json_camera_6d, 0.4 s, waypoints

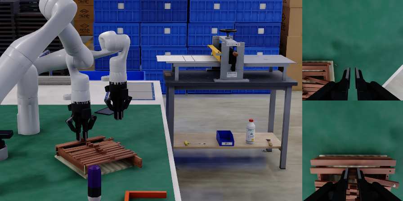R -279 139 1863, -1 97 24, 81 -14 57, 17. L -141 58 2000, 0 97 24, 81 -14 57, 11. Camera 669, 0 -97 -24
{"right": {"position": [-0.279, 0.139, 1.863], "rotation": [-0.588, -0.201, 0.784, 0.809, -0.138, 0.572], "gripper": 0.017}, "left": {"position": [-0.141, 0.058, 2.000], "rotation": [-0.584, -0.200, 0.787, 0.812, -0.140, 0.567], "gripper": 0.011}}

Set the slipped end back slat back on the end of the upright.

{"right": {"position": [-0.279, 0.143, 1.863], "rotation": [-0.588, -0.201, 0.783, 0.809, -0.139, 0.571], "gripper": 0.012}, "left": {"position": [-0.141, 0.058, 2.000], "rotation": [-0.584, -0.200, 0.787, 0.812, -0.140, 0.567], "gripper": 0.011}}
